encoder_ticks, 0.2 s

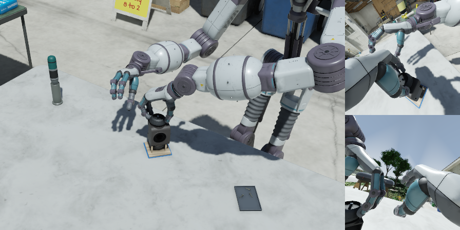R joints 19 21 -8 93 95 -25 -54, 758 -163 212, 61 58 -54, 59 13 80, 84, tips 21 6 153, 34 110 155, 9 110 154. L joints 87 30 -103 91 84 -33 0, 670 -61 162, -5 -5 -100, -47 88 -2, 52, tips 22 -21 153, 34 -93 155, 9 -94 155. Torso joints 563. Base. Camera 1482 913 1112, -54 -59 -60, -76 64 5
2268,2288,1954,3107,3133,1762,1430,84,21,6,153,34,110,155,9,110,154,3041,2390,872,3083,3003,1671,2051,52,22,-21,153,34,-93,155,9,-94,155,563,0,0,2048

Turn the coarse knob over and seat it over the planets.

2268,2288,1955,3107,3133,1762,1429,84,21,5,153,34,110,155,9,111,154,3036,2390,875,3078,3018,1670,2025,50,22,-23,153,34,-91,154,9,-93,154,563,0,0,2048
